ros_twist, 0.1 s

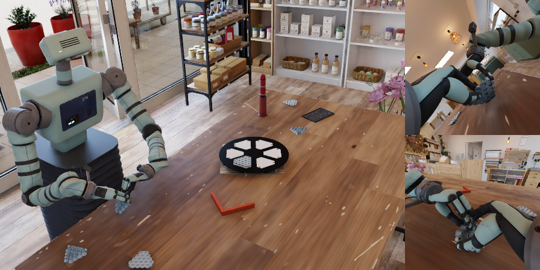R 479 -146 65, 0 69 -73, 99 10 9, 64, tips 12 2 104, 18 75 106, 3 82 105. L 483 -137 62, -2 -69 -72, 0 72 -69, 0, tips 13 -31 104, 14 -45 106, 5 -37 57. Base. Camera 1533 -944 1007, -55 69 -48, 80 59 -7

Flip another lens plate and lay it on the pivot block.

right_twist: {linear: {x: 0.000, y: 0.000, z: 0.000}, angular: {x: 0.00, y: 0.00, z: 0.00}}
right_gripper: {position: 0.061}
right_thumb: {thumb_x: 0.005, thumb_y: -0.017, thumb_z: -0.005}
right_index: {index_x: 0.000, index_y: 0.000, index_z: 0.000}
right_middle: {middle_x: 0.000, middle_y: 0.013, middle_z: -0.003}
left_twist: {linear: {x: 0.000, y: 0.000, z: 0.000}, angular: {x: 0.00, y: 0.00, z: 0.00}}
left_gripper: {position: 0.000}
left_thumb: {thumb_x: 0.000, thumb_y: 0.000, thumb_z: 0.000}
left_index: {index_x: 0.000, index_y: 0.000, index_z: 0.000}
left_middle: {middle_x: 0.000, middle_y: 0.000, middle_z: 0.000}
cmd_vel: {linear: {x: 0.000, y: 0.000}, angular: {z: 0.00}}
